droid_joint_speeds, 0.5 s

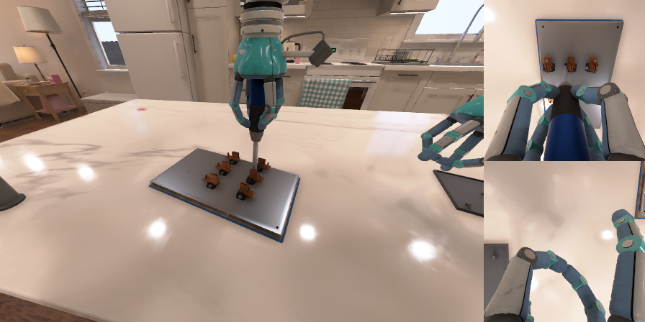R joints 34 54 -20 89 86 -98 1, 452 -346 87, -9 41 -91, 91 40 9, 0, tips 0 -5 111, 75 0 122, 0 6 111, -83 0 119. L joints 89 22 -74 79 -91 88 -81, 467 2 154, 0 -1 -100, -91 -42 1, 23, tips 0 20 121, 17 0 122, 0 -17 121, -20 0 122. Torso joints 412. Base. Camera 165 7 262, 83 7 -56, 8 -100 0

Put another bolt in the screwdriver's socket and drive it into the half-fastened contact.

[-0.08, -0.06, 0.06, 0.05, 0.16, 0.06, -1.40, 1.00, 0.000, 0.000, 0.000, 0.000, 0.000, 0.000, 0.000, 0.000, 0.000, 0.000, 0.000, 0.000, 0.00, 0.00, 0.00, 0.00, 0.00, 0.00, 0.00, 0.93, 0.000, 0.000, 0.000, 0.000, 0.000, 0.000, 0.000, 0.000, 0.000, 0.000, 0.000, -0.002, 0.000, 0.000, 0.000, 0.000]
